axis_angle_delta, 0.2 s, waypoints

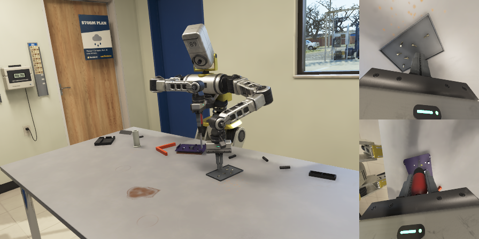R 294 145 166, 0 0 -100, 91 41 0, 30. L 466 400 32, 0 0 -100, 59 -81 0, 2. Base. Camera 1415 1137 549, -68 -70 -23, -70 71 -9

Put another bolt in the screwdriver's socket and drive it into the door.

right position: -0.1 0.1 0.4; gripper: 2.0
left position: 0.1 -0.2 0.2; rotation: -0.53 -0.47 0.71 0.7; gripper: 0.0
base: 0.0 0.0 0.0
